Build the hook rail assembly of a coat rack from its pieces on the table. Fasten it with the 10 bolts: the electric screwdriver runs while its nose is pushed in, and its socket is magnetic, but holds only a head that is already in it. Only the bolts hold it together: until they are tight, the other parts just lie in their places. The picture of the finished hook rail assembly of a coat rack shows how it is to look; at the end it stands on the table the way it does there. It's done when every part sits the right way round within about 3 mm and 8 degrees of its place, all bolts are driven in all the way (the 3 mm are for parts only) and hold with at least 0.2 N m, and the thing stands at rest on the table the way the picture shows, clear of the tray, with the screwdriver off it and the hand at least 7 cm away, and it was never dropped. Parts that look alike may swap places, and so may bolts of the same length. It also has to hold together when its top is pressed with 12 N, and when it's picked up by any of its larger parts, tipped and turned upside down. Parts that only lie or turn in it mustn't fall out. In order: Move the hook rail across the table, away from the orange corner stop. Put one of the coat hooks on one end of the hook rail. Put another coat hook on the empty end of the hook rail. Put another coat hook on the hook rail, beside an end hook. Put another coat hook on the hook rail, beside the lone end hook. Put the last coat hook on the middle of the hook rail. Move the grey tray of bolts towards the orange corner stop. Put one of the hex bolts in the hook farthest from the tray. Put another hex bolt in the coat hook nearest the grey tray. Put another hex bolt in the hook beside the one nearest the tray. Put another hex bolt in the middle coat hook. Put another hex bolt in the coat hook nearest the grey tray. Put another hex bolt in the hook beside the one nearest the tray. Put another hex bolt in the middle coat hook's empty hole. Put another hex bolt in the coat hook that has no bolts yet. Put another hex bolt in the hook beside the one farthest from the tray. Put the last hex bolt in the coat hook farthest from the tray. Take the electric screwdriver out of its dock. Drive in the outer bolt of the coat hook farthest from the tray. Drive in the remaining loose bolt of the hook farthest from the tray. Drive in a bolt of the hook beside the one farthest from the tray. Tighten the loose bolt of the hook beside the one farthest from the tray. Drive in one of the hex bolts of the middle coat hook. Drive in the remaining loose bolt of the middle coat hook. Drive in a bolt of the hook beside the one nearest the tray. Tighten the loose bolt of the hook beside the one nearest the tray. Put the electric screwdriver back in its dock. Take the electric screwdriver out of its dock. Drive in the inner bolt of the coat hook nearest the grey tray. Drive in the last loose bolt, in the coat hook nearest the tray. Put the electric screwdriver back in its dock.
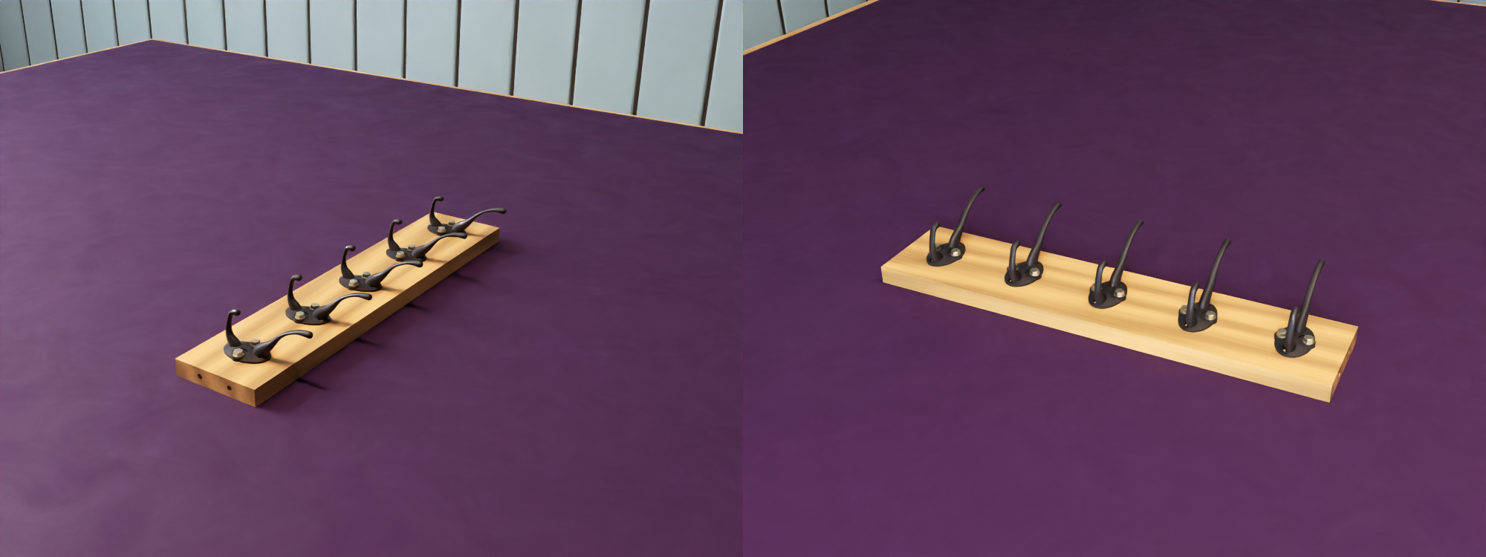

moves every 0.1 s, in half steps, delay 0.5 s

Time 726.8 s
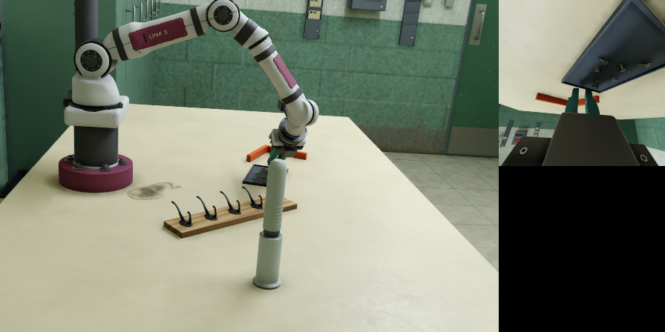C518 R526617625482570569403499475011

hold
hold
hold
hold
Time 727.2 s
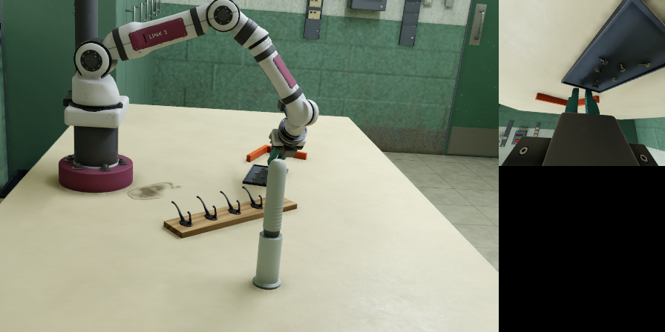C518 R526617625482570569403499475011

hold
hold
hold
hold
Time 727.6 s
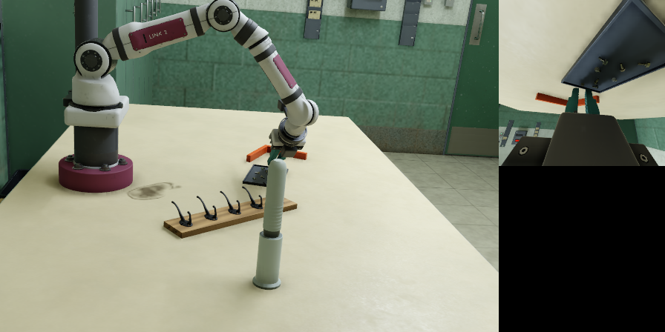C518 R526617625482570569403499475011

hold
R500506500
R500512502
R500512502
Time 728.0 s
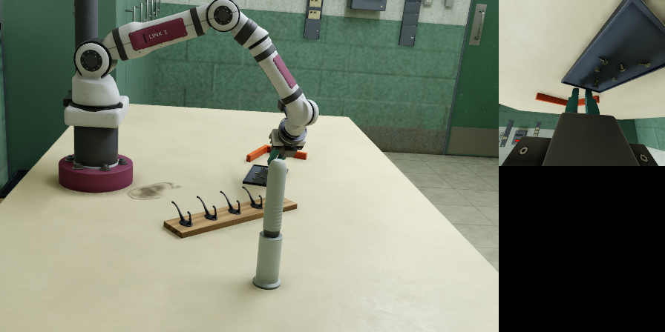C518 R526617625482570569403499475011

R500510502
R500508500
R500506500
hold
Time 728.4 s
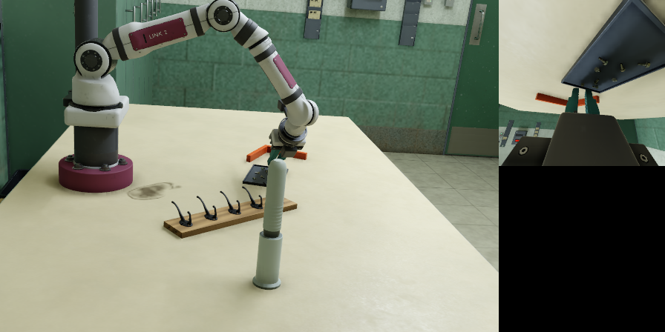C518 R526618625482570569403499475011

hold
R500502500500500500489
hold
hold
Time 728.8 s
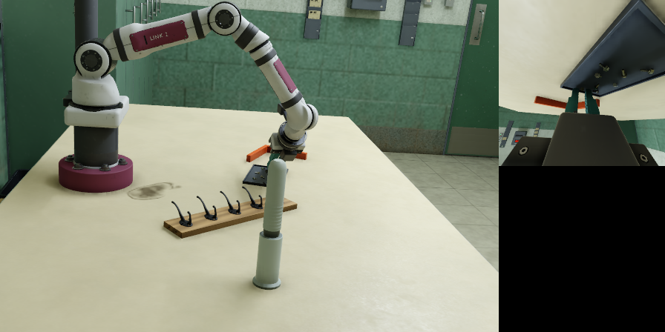C518 R526620625482570569403499475011

hold
hold
hold
hold
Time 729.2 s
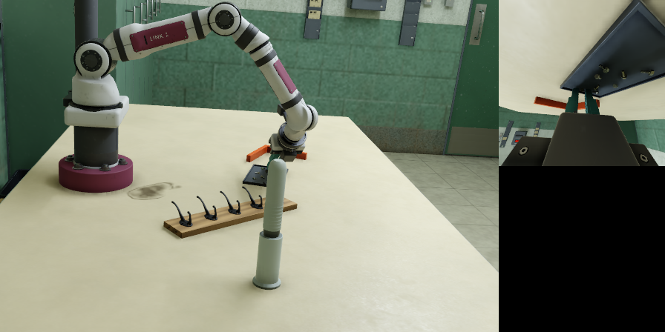C518 R526620625482570569403499475011

hold
hold
hold
hold
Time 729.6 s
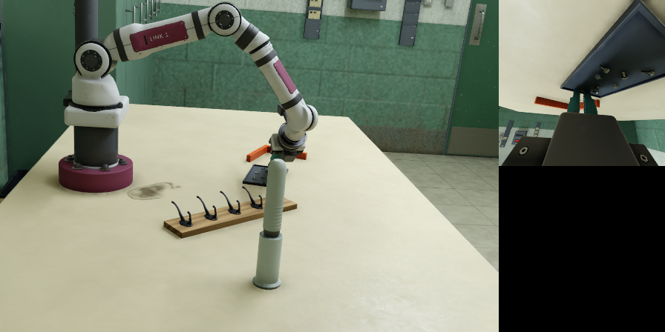C518 R526620625482570569403499475006

hold
hold
hold
hold
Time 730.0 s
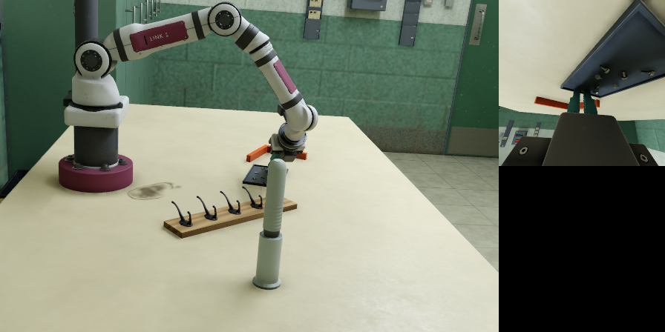C518 R526620625482570569403499475006

hold
hold
hold
hold
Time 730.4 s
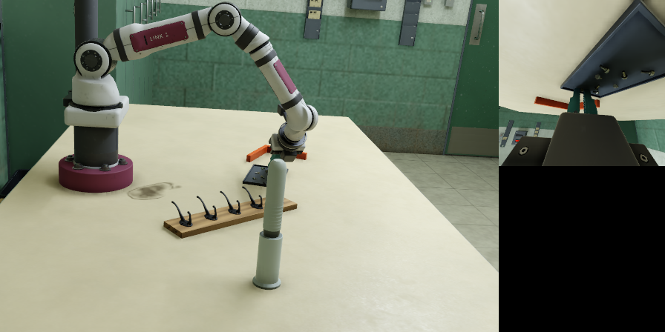C518 R526620625482570569403499475006

hold
hold
hold
hold
